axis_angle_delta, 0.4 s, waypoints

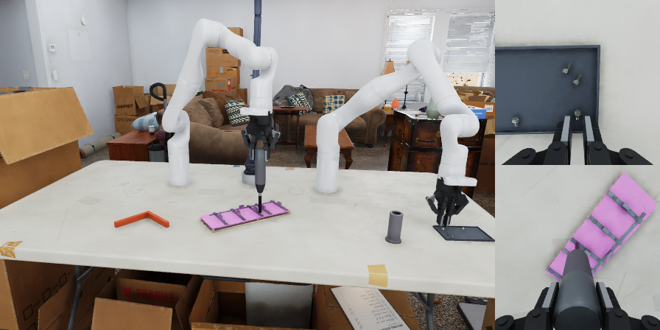R 403 74 240, 0 0 -100, -26 -97 0, 37. L 406 685 41, 0 0 -100, 6 -100 0, 11. Camera 1583 190 542, -95 -13 -28, -13 99 0

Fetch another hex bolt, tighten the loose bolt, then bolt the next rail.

right position: 0.0 0.0 0.0; rotation: -0.61 0.79 -0.03 0.1; gripper: 0.0
left position: 0.0 0.0 -1.2; gripper: 1.2
